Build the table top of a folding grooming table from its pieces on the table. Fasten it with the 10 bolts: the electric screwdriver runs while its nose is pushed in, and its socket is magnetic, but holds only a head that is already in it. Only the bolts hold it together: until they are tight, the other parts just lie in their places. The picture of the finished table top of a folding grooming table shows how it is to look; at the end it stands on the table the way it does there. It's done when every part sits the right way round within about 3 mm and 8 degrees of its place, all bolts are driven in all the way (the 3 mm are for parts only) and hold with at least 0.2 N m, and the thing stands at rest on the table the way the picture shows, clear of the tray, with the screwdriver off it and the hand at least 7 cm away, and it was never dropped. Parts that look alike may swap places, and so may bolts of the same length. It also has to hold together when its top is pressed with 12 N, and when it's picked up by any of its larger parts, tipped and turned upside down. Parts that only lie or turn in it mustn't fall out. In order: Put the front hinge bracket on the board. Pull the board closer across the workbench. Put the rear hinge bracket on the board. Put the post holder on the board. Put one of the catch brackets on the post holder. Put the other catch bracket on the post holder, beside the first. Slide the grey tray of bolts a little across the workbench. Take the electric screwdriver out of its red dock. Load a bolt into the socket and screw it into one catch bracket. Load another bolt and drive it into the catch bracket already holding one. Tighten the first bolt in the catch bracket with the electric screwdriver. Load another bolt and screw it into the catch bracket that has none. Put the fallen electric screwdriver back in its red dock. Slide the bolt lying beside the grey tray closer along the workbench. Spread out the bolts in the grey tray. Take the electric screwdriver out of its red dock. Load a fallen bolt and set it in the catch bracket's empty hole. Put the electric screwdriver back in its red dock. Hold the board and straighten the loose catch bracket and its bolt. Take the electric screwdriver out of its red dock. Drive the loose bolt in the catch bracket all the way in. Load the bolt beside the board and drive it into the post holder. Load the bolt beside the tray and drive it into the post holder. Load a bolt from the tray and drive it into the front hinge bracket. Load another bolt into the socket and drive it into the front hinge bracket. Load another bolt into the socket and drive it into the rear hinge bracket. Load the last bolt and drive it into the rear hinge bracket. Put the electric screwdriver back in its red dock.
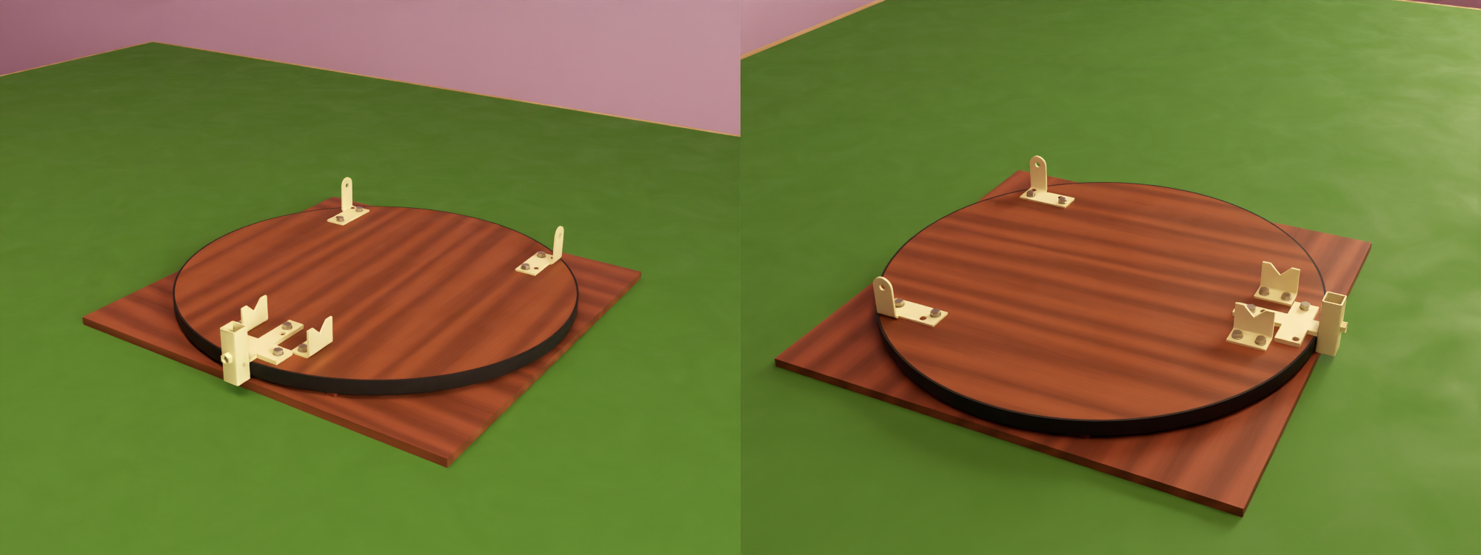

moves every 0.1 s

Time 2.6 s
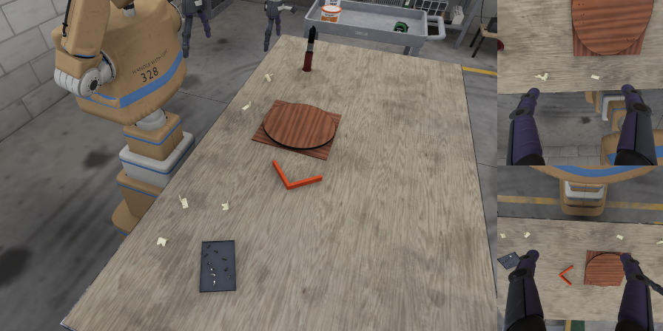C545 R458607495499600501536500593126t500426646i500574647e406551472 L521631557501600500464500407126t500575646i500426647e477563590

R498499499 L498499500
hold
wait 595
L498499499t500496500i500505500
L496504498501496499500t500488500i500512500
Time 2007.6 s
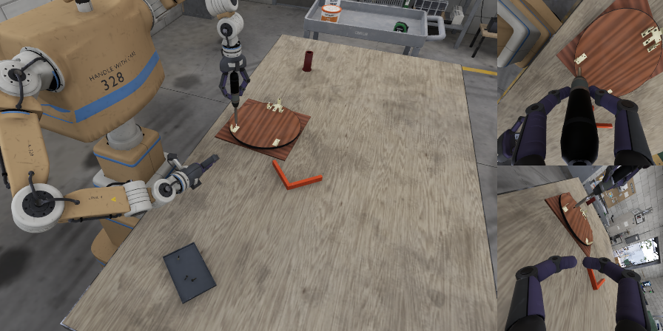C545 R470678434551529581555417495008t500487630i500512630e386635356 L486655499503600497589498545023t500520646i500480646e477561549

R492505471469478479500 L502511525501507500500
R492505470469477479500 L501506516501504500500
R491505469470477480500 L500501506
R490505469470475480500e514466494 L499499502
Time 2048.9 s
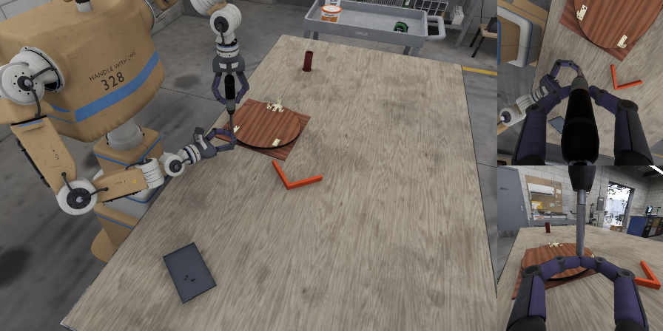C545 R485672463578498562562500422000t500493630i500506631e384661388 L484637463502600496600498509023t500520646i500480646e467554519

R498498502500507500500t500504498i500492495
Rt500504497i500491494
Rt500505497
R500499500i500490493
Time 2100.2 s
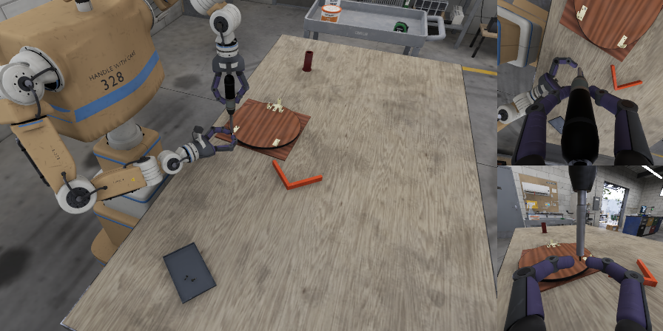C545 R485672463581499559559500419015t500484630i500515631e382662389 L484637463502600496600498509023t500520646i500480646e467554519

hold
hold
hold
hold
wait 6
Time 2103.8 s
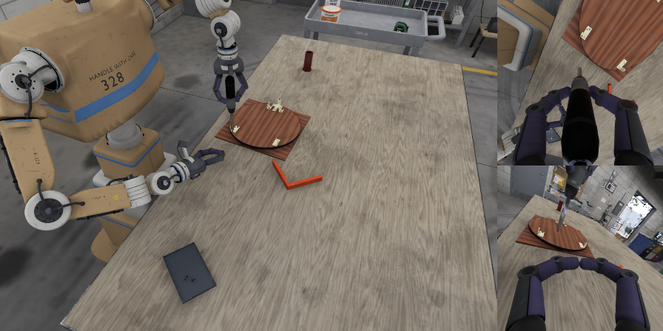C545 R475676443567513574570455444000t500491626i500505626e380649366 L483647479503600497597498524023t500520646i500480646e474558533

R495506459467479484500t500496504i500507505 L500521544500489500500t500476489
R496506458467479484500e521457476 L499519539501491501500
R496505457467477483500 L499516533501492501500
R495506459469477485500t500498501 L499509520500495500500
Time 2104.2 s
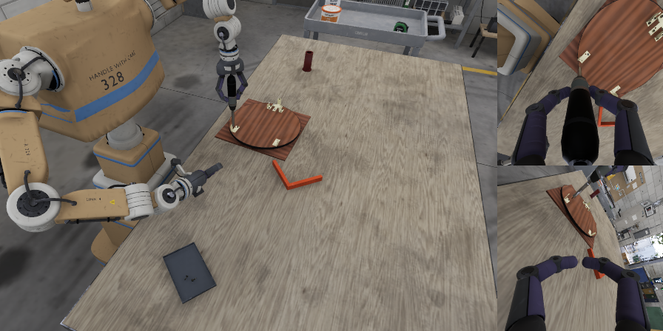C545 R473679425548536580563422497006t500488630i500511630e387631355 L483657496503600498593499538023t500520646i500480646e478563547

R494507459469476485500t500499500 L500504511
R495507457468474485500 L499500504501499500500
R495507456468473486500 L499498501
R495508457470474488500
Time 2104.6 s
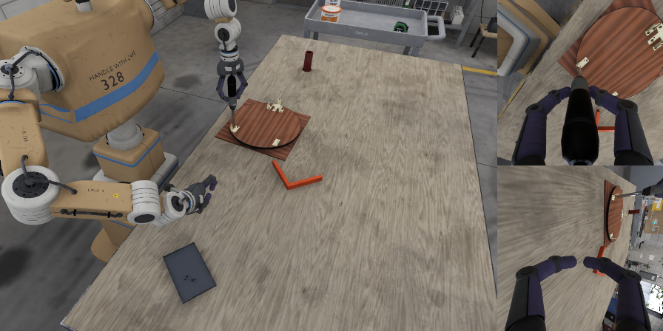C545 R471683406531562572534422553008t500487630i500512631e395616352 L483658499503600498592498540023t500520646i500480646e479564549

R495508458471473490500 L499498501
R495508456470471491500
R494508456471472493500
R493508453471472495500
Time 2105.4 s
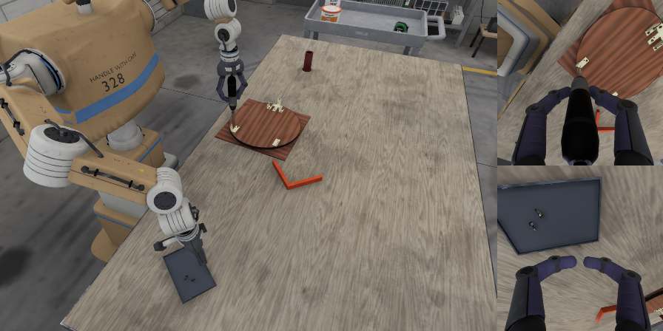C545 R465693368507597525461480590008t500487630i500512631e411597359 L483659499503600498592498540023t500520646i500480646e478564549

R495506460481480503500e517512516
R494508471486485503500
R496505479490490503500
R498501489494495502500
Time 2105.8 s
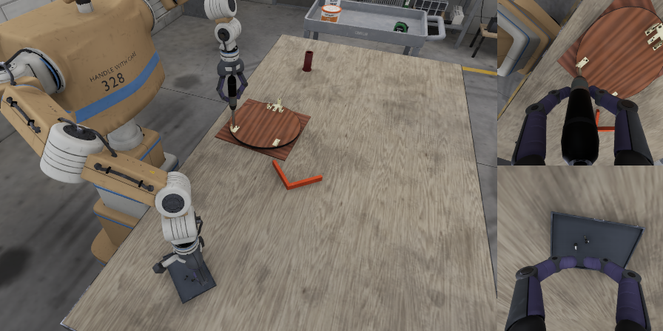C545 R463696351499600502438498579008t500487630i500512631e415600364 L483658499503600498592498540023t500520646i500480646e478563549

Re505507506
hold
hold
hold
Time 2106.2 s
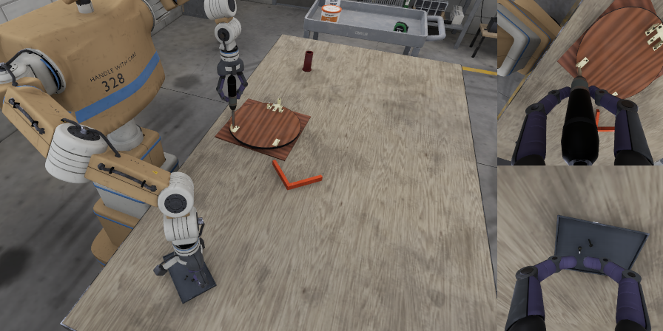C545 R463697350499600499437500578008t500487630i500512631e416601364 L483658499503600498592498540023t500520646i500480646e478564549

hold
hold
hold
hold
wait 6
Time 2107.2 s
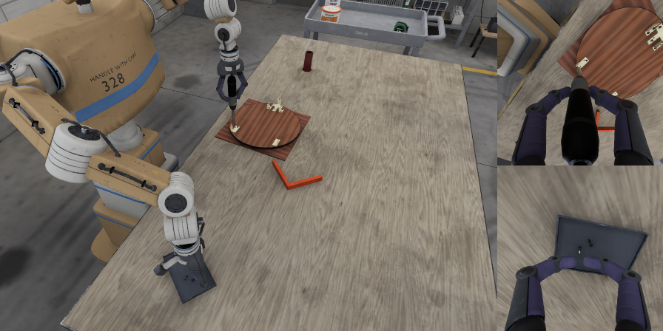C545 R463697350499600499437500578008t500487630i500512631e416601364 L483658499503600498592498540023t500520646i500480646e478564549

hold
hold
hold
hold
Li500535482
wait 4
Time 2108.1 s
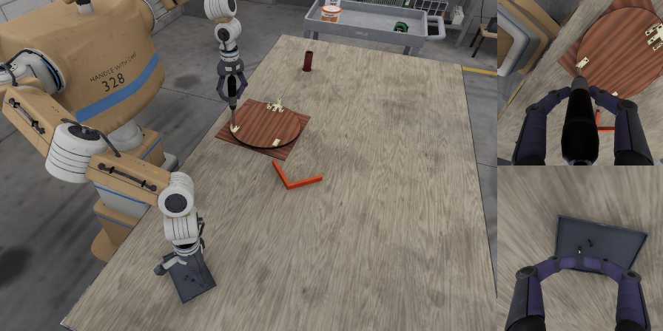C545 R463697350499600499437500578008t500487630i500512631e416601364 L483658499503600498592498540023t500520646i500480646e478564549

hold
hold
hold
hold
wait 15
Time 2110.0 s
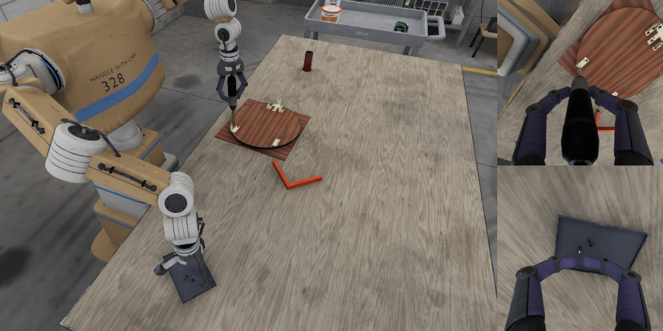C545 R463697350499600499437500578008t500487630i500512631e416601364 L483658499503600498592498540023t500520646i500480646e478564549

hold
hold
hold
hold
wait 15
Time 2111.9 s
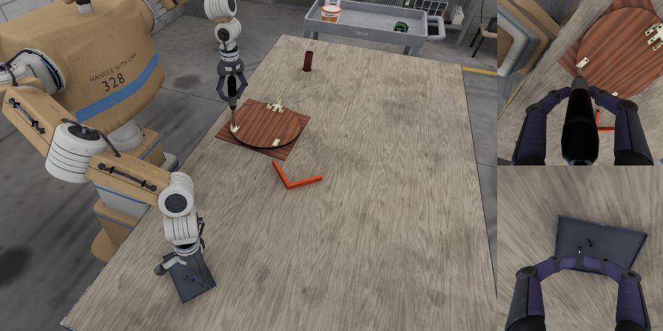C545 R463697350499600499437500578008t500487630i500512631e416601364 L483658499503600498592498540023t500520646i500480646e478564549

hold
hold
hold
hold
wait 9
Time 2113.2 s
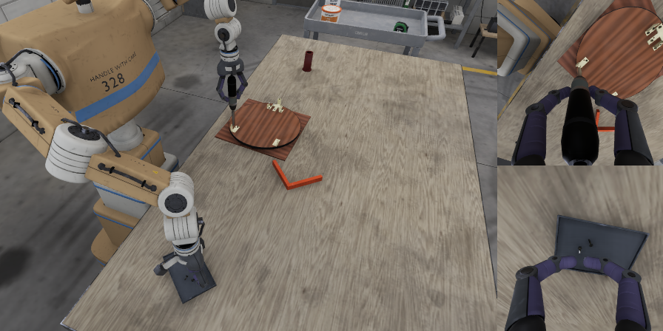C545 R463697350499600499437500578008t500487630i500512631e416601364 L483658499503600498592498540023t500520646i500480646e478564549

hold
hold
hold
hold
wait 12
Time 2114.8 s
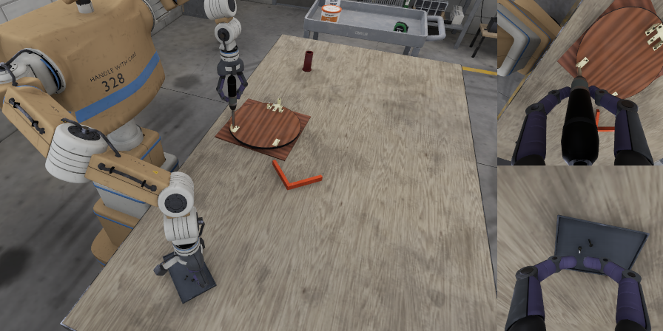C545 R463697350499600499437500578008t500487630i500512631e416601364 L483658499503600498592498540023t500520646i500480646e478564549

hold
hold
hold
hold
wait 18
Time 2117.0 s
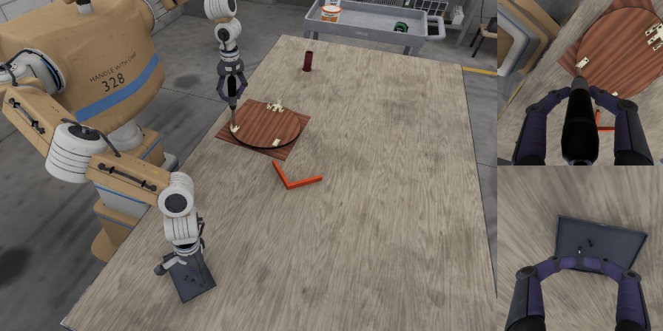C545 R463697350499600499437500578008t500487630i500512631e416601364 L483658499503600498592498540023t500520646i500480646e478564549

hold
hold
hold
hold
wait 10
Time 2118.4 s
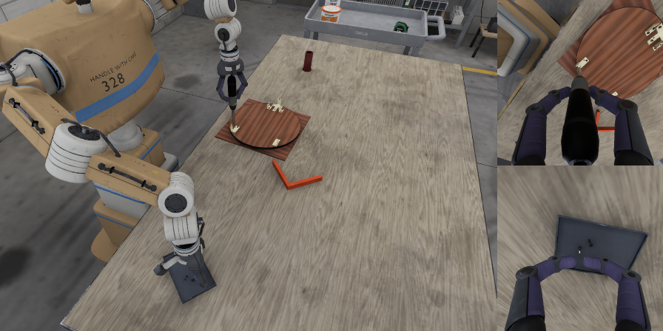C545 R463697350499600499437500578008t500487630i500512631e416601364 L483658499503600498592498540023t500520646i500480646e478564549

hold
hold
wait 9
L500501501
L501508501
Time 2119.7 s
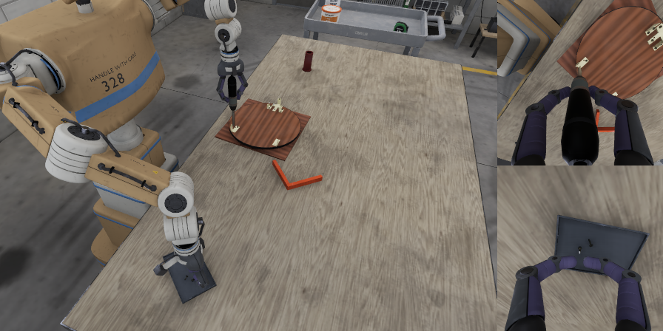C545 R463697350499600499437500578008t500487630i500512631e416601364 L483659499503600498592498540023t500520646i500480646e478564549

L501512501
L500508501
L498504501
L498501501
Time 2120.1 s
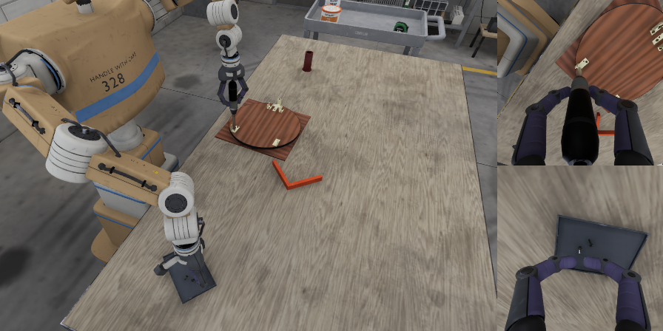C545 R463697350499600499437500578008t500487630i500512631e416601364 L484664499503600498592498540023t500520646i500480646e480567548

L499500501
hold
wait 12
L499499501
L499500501
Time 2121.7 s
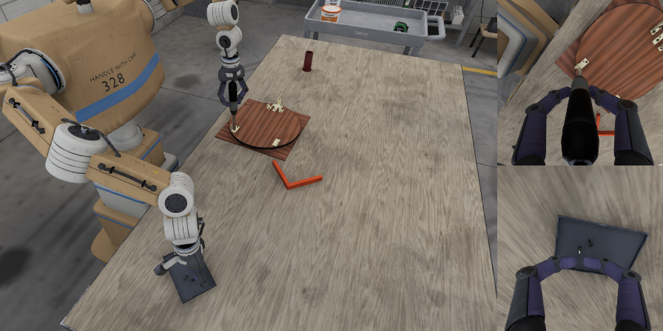C545 R463697350499600499437500578008t500487630i500512631e416601364 L484664499503600498592498540023t500520646i500480646e480567548

L499501501
L499502501
L499503501
L499503501
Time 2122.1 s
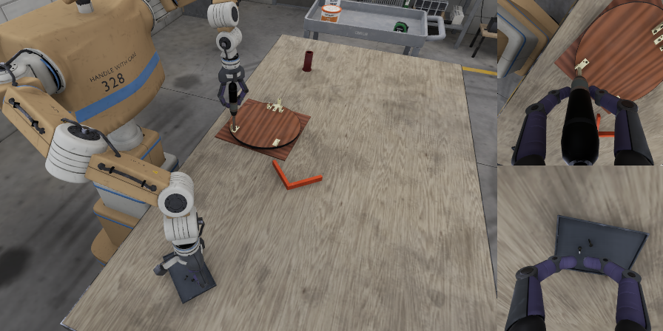C545 R463697350499600499437500578008t500487630i500512631e416601364 L484665499503600498592498540023t500520646i500480646e481568548

L499503501
L499503501
L499503501
L499503502
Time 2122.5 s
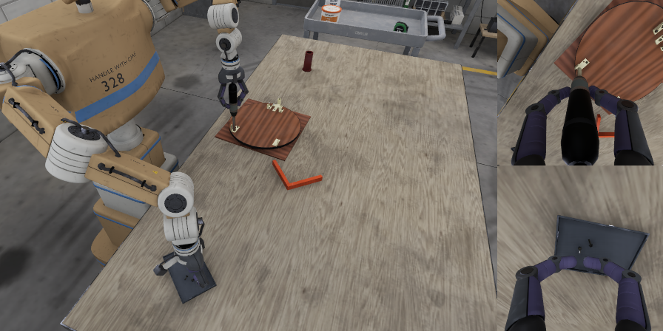C545 R463697350499600499437500578008t500487630i500512631e416601364 L484666499503600498592498540023t500520646i500480646e481569548

L499503502
L499504502
L499504502
L499504502
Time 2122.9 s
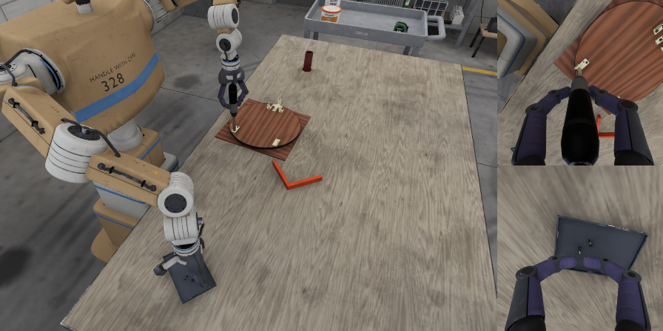C545 R463697350499600499437500578008t500487630i500512631e416601365 L484666499503600498592498540023t500519645i500480646e481569548

L499505502
L498505502
L498505502
L499505502
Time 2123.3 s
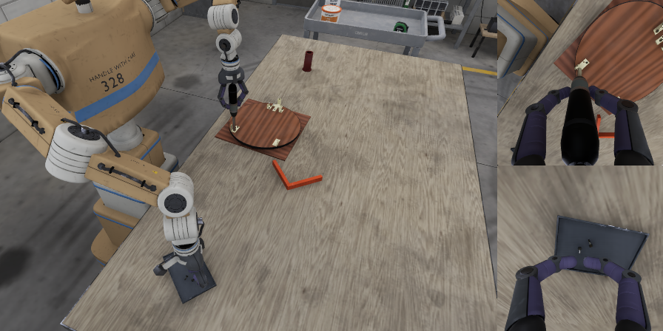C545 R463697350499600499437500578008t500487630i500512631e416601365 L484666499503600498592498540023t500519645i500480646e481569548

L499506502
hold
hold
L499507502
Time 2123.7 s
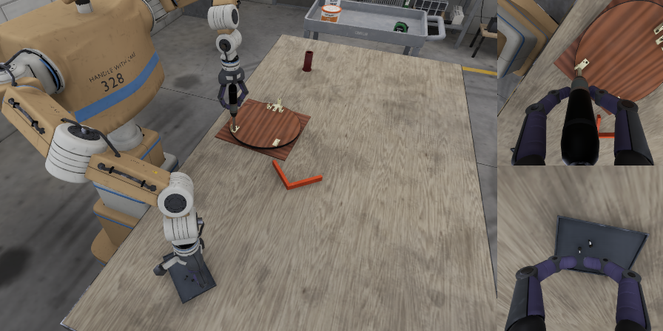C545 R463697350499600499437500578008t500487630i500512631e416601365 L484667499503600498592498540023t500519645i500480646e481569548

hold
hold
L499507502
L498507502
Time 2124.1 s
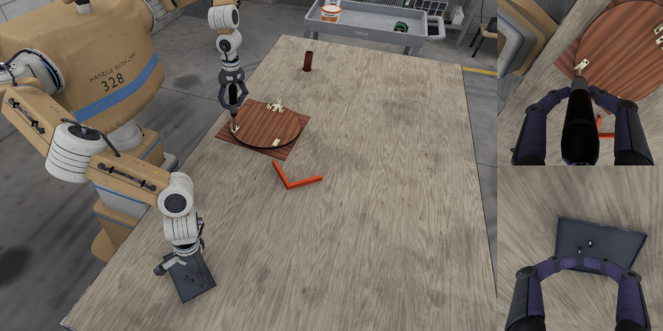C545 R463697350499600499437500578008t500487630i500512631e416601365 L484667499503600498592498540023t500519645i500480646e481570547

L498508502e503503497
hold
hold
L499508503
